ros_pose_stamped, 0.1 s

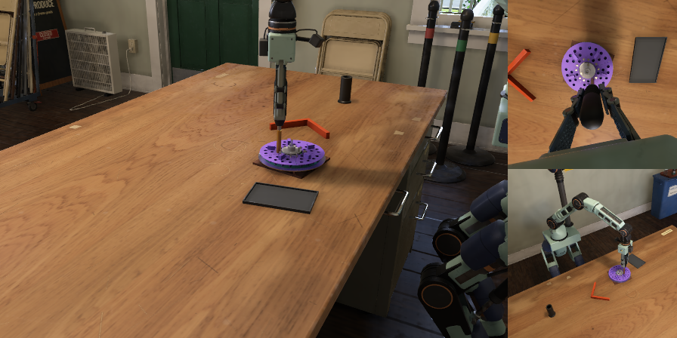R 572 283 145, 0 0 -100, -42 91 0, 32. Base. Camera 110 1312 509, 42 -81 -42, -89 -46 1
pose: {position: {x: 0.5718, y: 0.2834, z: 0.1452}, orientation: {x: -0.216, y: 0.976, z: -0.002, w: 0.001}}
gripper: {position: 0.0317}
base: {forward: 0.0000, left: 0.0000, turn_left: 0.000}

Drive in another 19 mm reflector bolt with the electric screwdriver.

pose: {position: {x: 0.5716, y: 0.2833, z: 0.1435}, orientation: {x: -0.215, y: 0.977, z: -0.002, w: 0.001}}
gripper: {position: 0.0000}
base: {forward: 0.0000, left: 0.0002, turn_left: 0.000}
